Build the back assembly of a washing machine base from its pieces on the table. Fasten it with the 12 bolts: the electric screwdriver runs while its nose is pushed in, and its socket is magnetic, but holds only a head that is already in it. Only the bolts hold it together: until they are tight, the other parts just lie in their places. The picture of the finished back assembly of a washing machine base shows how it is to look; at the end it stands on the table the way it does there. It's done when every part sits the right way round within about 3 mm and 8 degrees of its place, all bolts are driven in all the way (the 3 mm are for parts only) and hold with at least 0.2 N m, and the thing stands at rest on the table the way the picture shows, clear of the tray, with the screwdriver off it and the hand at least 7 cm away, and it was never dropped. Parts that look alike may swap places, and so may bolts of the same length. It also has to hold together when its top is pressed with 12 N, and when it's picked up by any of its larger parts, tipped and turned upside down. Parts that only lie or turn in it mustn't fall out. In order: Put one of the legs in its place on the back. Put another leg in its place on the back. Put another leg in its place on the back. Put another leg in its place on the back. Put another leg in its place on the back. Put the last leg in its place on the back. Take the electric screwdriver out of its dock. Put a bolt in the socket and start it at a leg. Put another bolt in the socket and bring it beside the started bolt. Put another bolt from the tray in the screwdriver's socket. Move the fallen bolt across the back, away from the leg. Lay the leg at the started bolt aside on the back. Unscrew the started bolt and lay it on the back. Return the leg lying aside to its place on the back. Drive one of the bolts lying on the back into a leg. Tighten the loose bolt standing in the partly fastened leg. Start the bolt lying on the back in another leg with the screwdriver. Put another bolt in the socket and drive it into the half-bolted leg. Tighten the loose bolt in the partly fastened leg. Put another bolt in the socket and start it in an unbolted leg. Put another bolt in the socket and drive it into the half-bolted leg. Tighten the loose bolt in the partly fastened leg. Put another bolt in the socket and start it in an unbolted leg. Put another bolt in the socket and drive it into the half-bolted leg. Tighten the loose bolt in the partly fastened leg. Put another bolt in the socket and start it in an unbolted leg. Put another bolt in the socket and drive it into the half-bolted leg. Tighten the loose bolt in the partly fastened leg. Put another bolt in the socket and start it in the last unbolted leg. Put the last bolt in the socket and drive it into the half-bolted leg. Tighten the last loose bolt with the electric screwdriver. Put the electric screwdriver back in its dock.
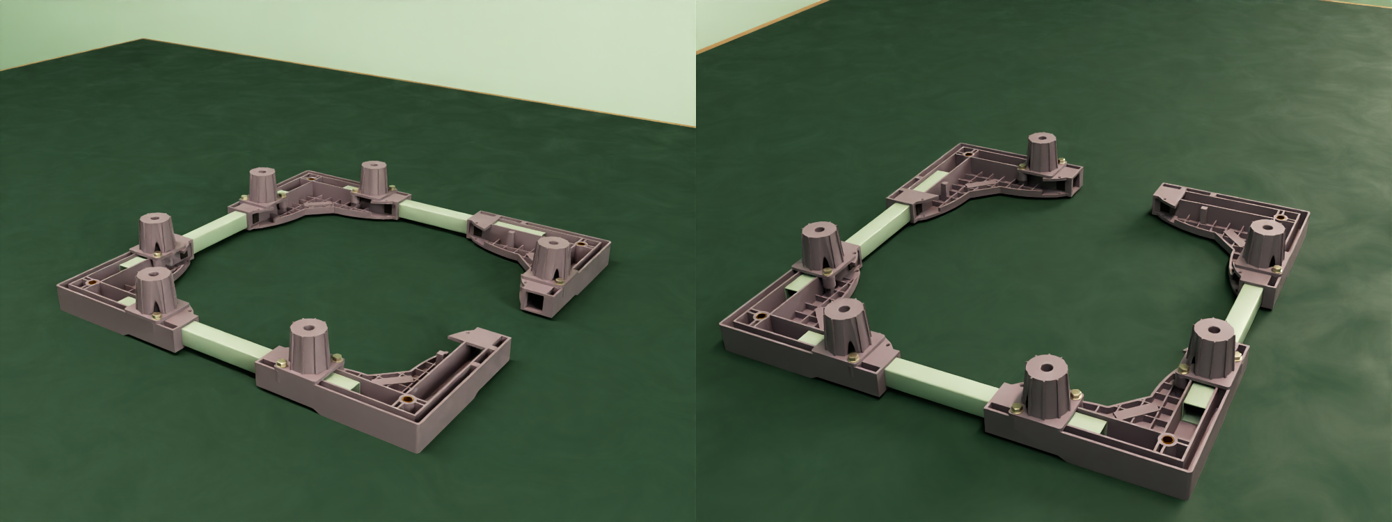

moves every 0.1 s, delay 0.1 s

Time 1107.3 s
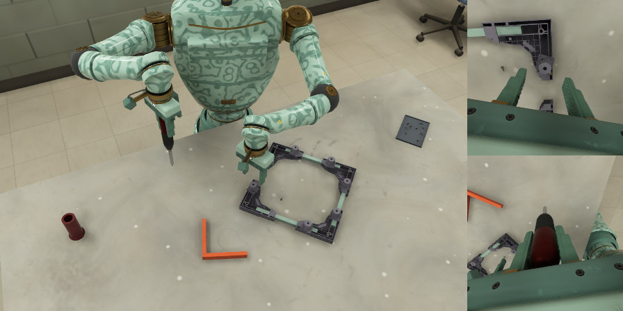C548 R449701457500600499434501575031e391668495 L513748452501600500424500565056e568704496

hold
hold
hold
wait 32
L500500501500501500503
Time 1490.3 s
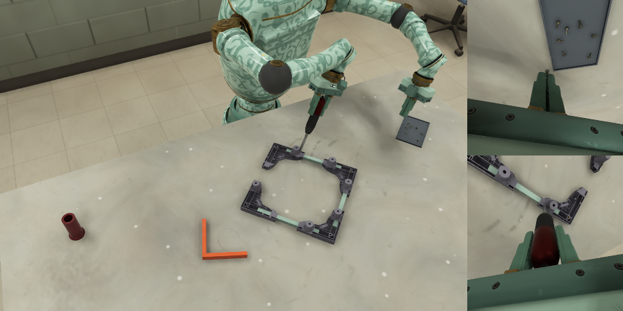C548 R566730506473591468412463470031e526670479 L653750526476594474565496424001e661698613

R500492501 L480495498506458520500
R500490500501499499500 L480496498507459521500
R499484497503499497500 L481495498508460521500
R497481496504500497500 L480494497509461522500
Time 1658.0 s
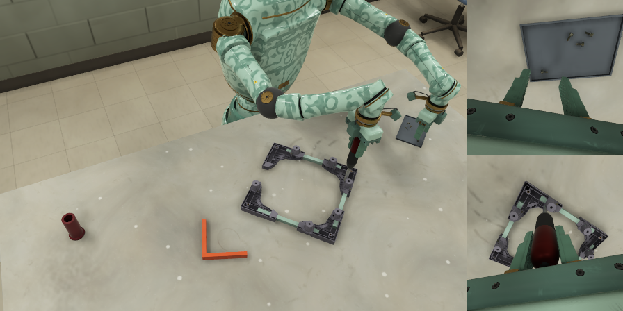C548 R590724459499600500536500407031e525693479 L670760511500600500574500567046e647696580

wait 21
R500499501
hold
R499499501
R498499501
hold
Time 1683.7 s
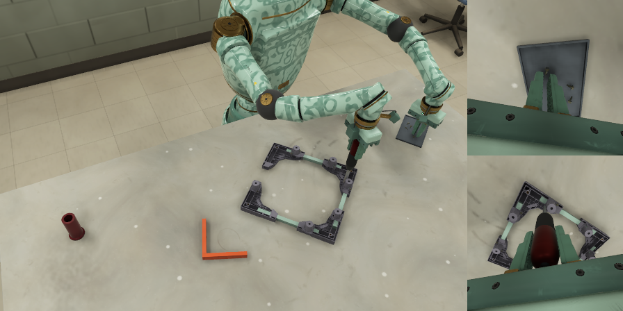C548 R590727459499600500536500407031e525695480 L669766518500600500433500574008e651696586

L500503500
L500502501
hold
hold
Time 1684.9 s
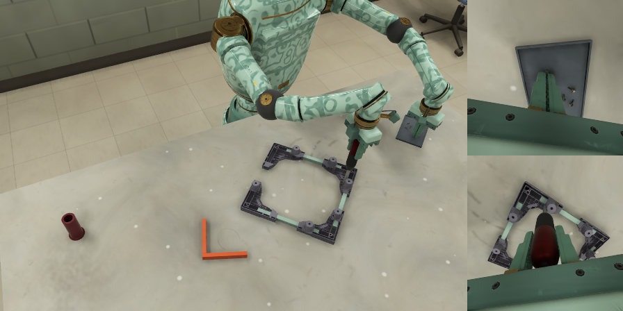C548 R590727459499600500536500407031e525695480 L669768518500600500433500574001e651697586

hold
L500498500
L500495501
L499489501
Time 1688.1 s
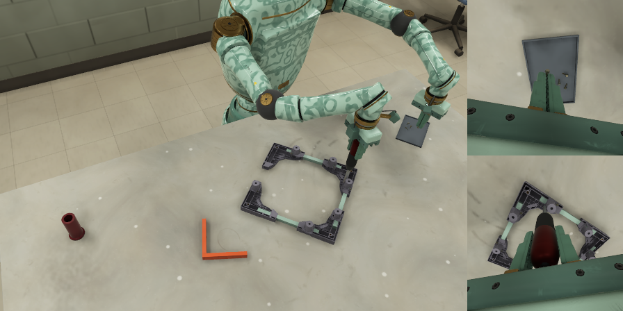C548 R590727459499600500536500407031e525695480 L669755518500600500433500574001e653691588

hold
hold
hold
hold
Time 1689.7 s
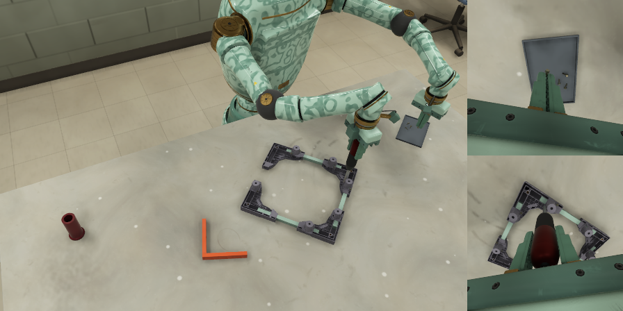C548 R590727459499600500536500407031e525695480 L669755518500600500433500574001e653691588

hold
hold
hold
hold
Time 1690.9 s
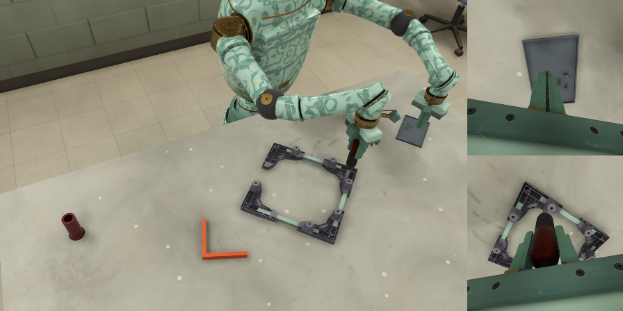C548 R590726459499600499536500407031e525695480 L669756518500600500433500574001e653691588

R494502514489500496500
R494503516488500496500
R493504516488500496500
R493506516488500496500
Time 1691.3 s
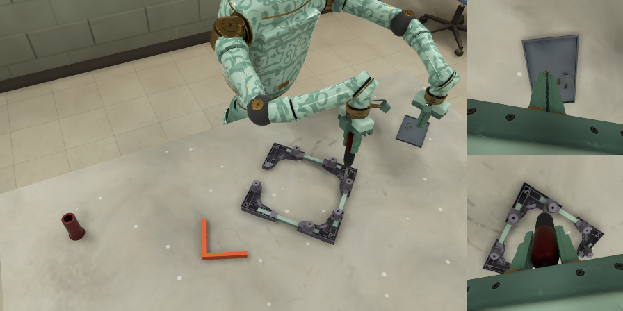C548 R587727465506598483535482408031e517700478 L669755518500600500433500574001e653691588

R493506516488501496500
R494506515489500496500
R495504512492500497500
R497503508496500498500e495499499
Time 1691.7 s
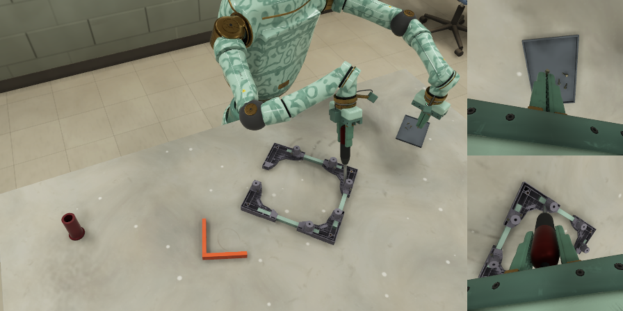C548 R585729471513593464533462414031e512704477 L669755518500600500433500574001e653691588

R498501505498500500500
R499499504e499493498
R499497502
R499494501
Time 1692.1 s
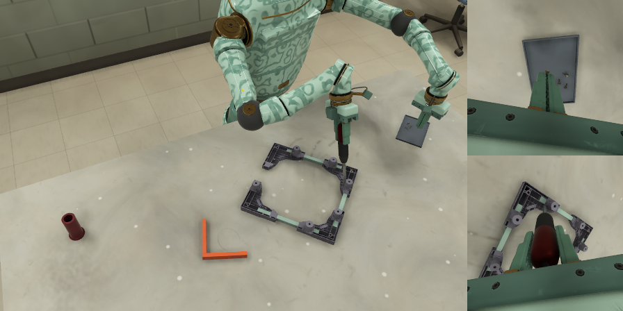C548 R584729474515590460533457416031e510703476 L669756518500600500433500574001e653691588

R499491501
R500487500501500500500
R501483498504500501500
R502481496504501501500
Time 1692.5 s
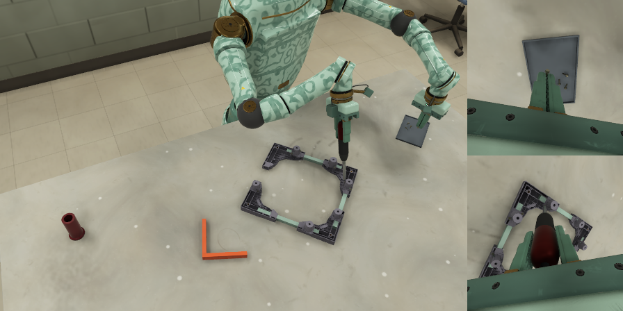C548 R584726474514591461533459415031e511699476 L669756518500600500433500574001e653691588

R502485497503501501500
R502488496503503500500
R504488490506509499500
R507488481510515499500
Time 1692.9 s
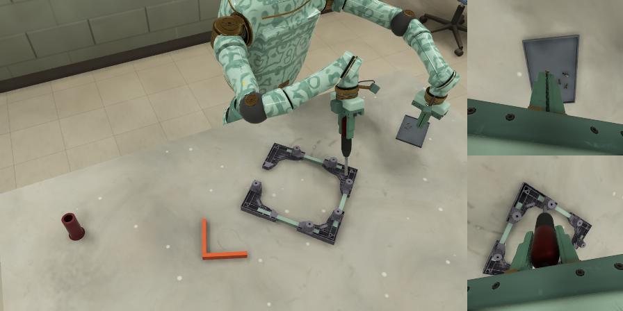C548 R585720472512594467531465412031e512693475 L669756518500600500433500574001e653691588

R510491473514522499500
R512494468516526500500
R512496468516526501500
R510497473513522501500
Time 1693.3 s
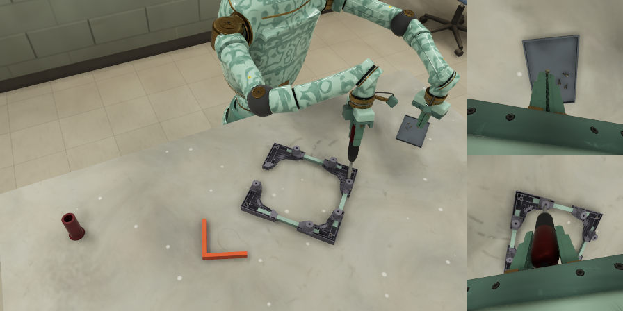C548 R589717461504599485502485401031e519687476 L669756518500600500433500574001e653691588

R507498481508516501500
R504499488504510501500
hold
R500499500500501500500
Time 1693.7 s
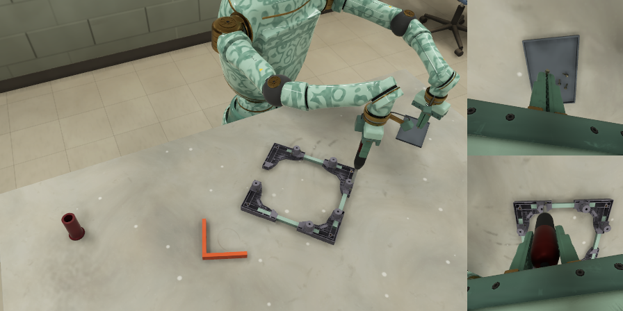C548 R592717451500600500477500403031e529681481 L669756518500600500433500574001e653691588

R499499501
hold
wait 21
R500499500
R500501499
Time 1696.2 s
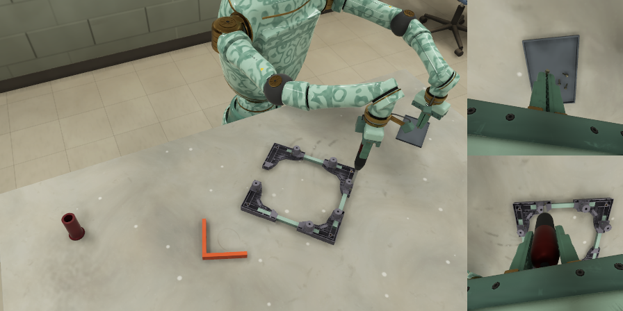C548 R593717451499600500476500403031e530681481 L669756518500600500433500574001e653691588

R500503499
R500503500
R500502500
R499502500
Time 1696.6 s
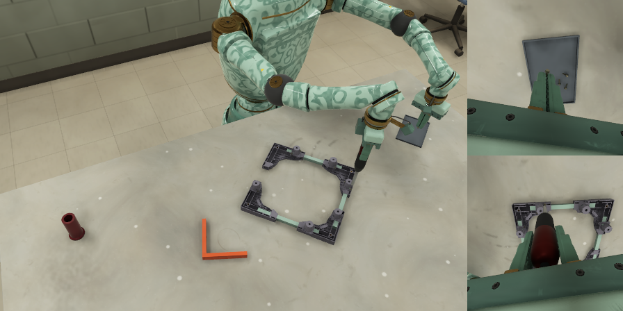C548 R593719451499600500476500403031e530682481 L669756518500600500433500574001e653691588

R499503501
R500504501
R500504501
R499503501501500500500
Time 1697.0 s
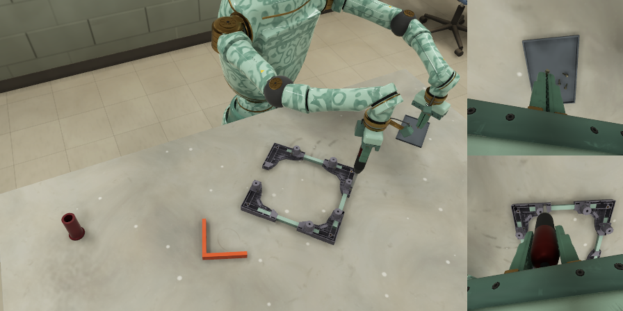C548 R593721451500600500476500403031e530684481 L669756518500600500433500574001e653691588

R499503501
R499503501
R500503501
R500503501
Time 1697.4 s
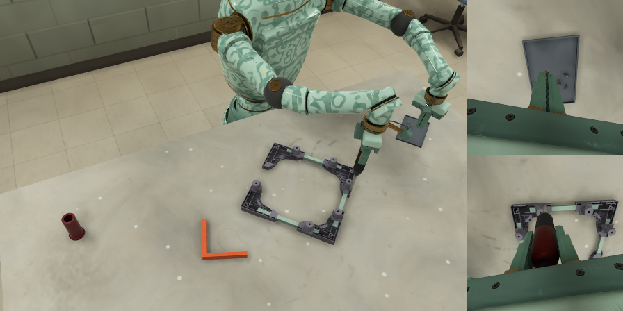C548 R593723451499600500476500403031e530685481 L669756518500600500433500574001e653691588

R500502501
R499501500
R499500500
R500499501
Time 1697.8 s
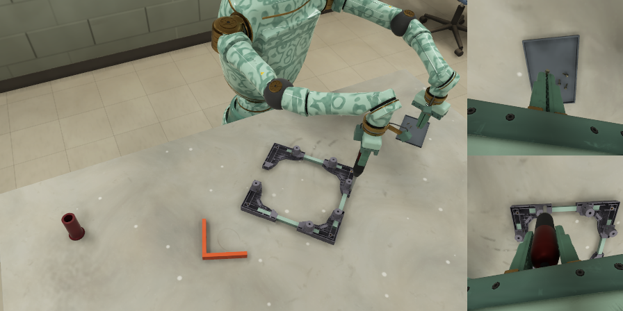C548 R593725451499600501476501403031e530686481 L669756518500600500433500574001e653691588

R500499502
R499499502
R498499501
R499500500
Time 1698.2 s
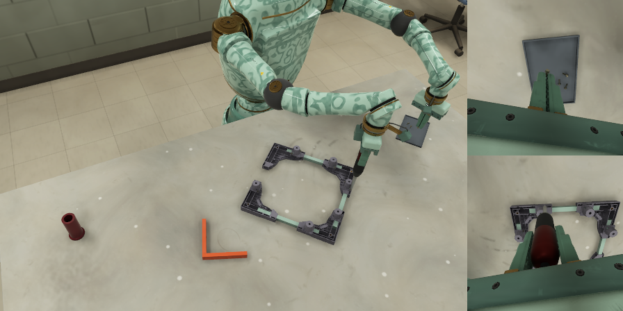C548 R593725451499600500476500403031e530686481 L669756518500600500433500574001e653691588

hold
hold
R499501501
R499502501
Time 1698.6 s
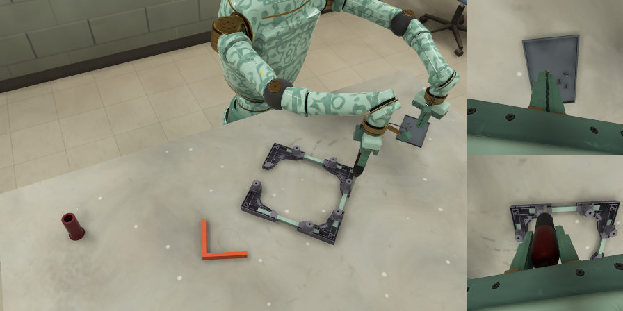C548 R593725451499600500476500403031e530686481 L669756518500600500433500574001e653691588

R499503501
R499504501
R499504501
R499504500
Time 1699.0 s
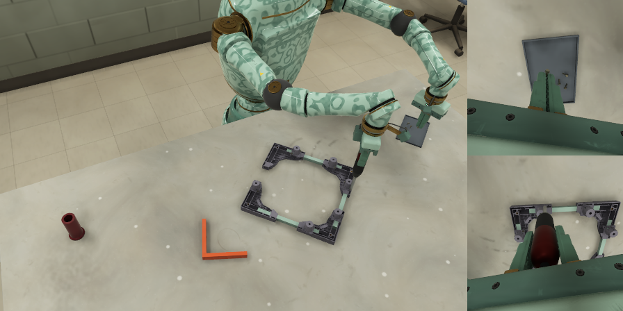C548 R593725451500600500476500403031e529687481 L669756518500600500433500574001e653691588

R499504500
R500504501
R500504501
hold
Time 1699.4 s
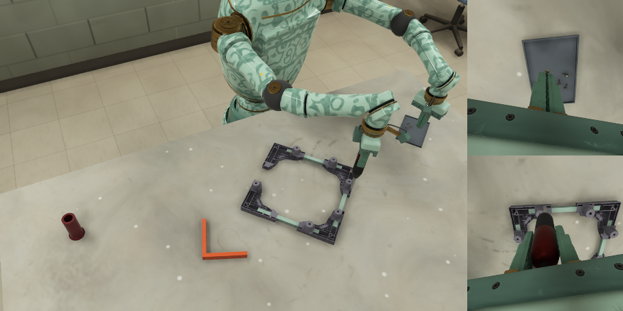C548 R593726451500600500476500403031e530687481 L669756518500600500433500574001e653691587

hold
R500503500
hold
R500503501
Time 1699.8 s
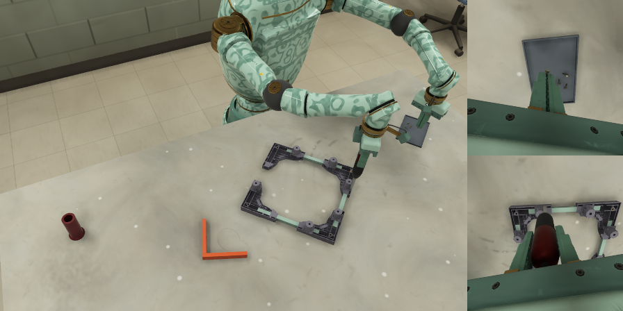C548 R593726451500600500476500403031e530687481 L669755518500600500433500574001e653691587

R500504501
hold
hold
hold
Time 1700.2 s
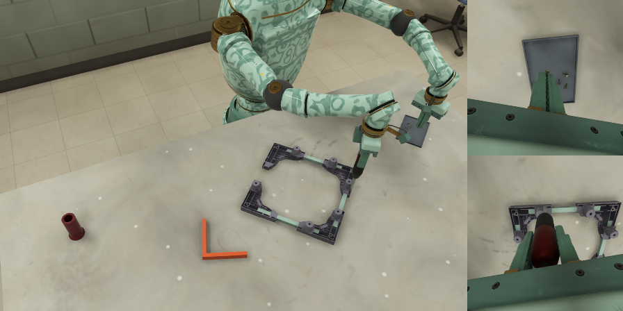C548 R593727451499600500476500403031e530687481 L669755518500600500433500574001e653691587

hold
R500504500
hold
R499503501
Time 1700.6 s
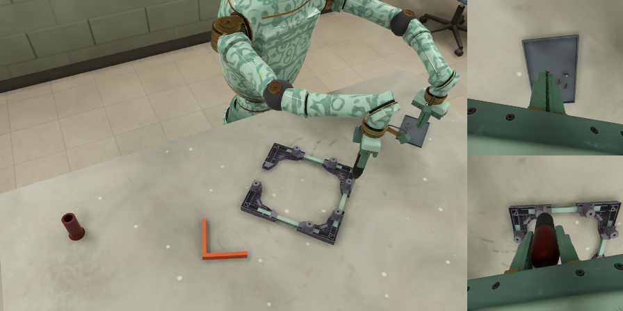C548 R593727451499600500476500403031e530687481 L669755518500600500433500574001e653691588

hold
R499503500
hold
R500503501
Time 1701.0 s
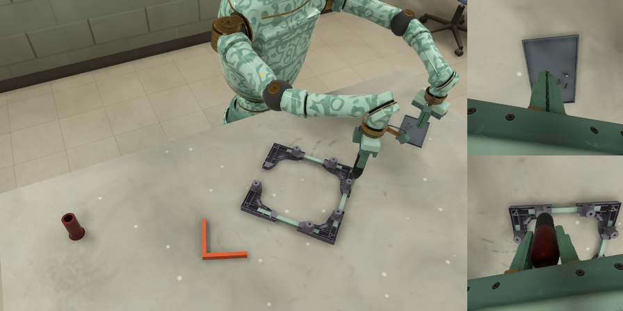C548 R593727450500600500477500403031e530688481 L669755518500600500433500574001e653691588

hold
hold
hold
hold
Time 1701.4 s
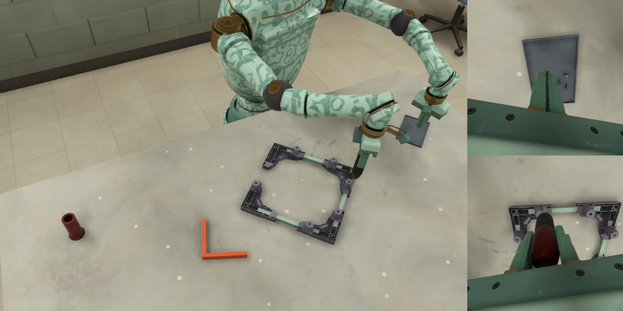C548 R593727451499600500476500403031e530687481 L669755518500600500433500574001e653691588

hold
hold
hold
hold
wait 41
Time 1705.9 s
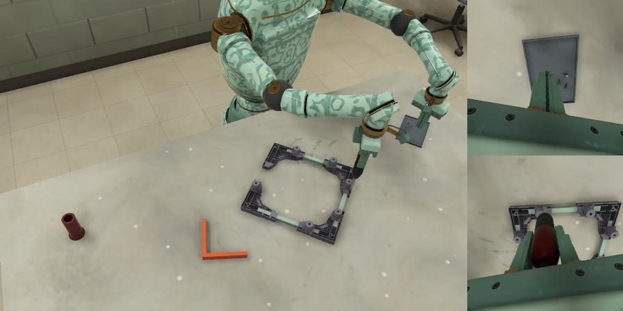C548 R593727451499600500476500403031e530687481 L669755518500600500433500574001e653691588

R500502500 L498499499499500500500
R500500500 L492498497497499502500
R498499499501500499500 L483496494494499505500
R495500497503500496500 L472493491491498509500
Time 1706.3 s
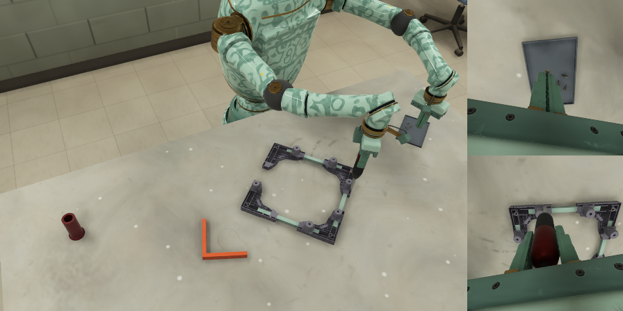C548 R593727450499600501476500403031e530687481 L668755518499600498433501574001e653691588

R491501494505500493500 L462491489487498512500
R488502492507500490500 L454490486485498514500
R485503490508501489500 L449489485484497516500
R485504489508501489500 L448487484483497517500
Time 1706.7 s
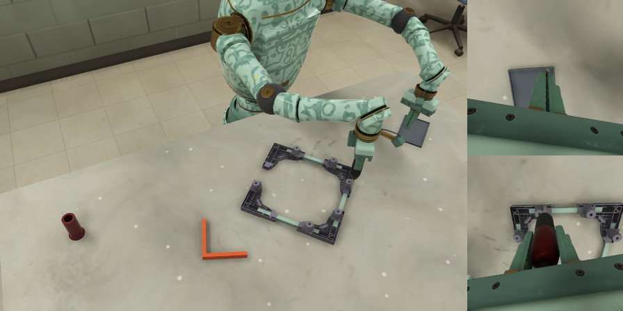C548 R589726448509599507477509403031e523690478 L652752513484597480430503572001e656693595

R486505490508500489500 L450487485483497518500
R486506491507500490500 L451487485483498518500
R487506492507500490500 L451487484484498517500e498518509
R489504493506500492500 L453488484485498515500
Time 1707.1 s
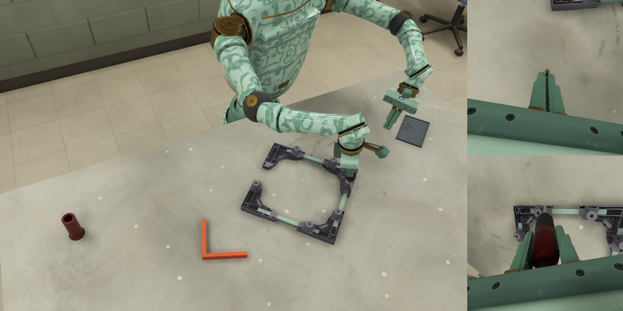C548 R583728443526595520480525405031e514695475 L630747506463582456427502568001e657700601

R493503496504500495500 L457490483487498514500
R497501498 L464496483490499511500
R498499500500500500500 L472501484493499506500
R499498500 L478505485
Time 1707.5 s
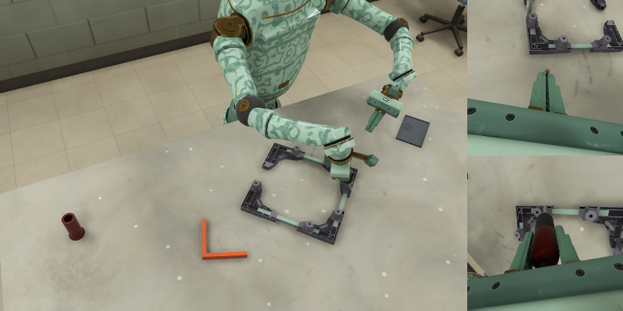C548 R580729441534590526482533407031e510697475 L612743498449564442425500566001e654708601

R499496499 L483506487499500501500
R499492499 L489505490
R500487501499500501500 L494503494
R502481503498500503500 L498501498
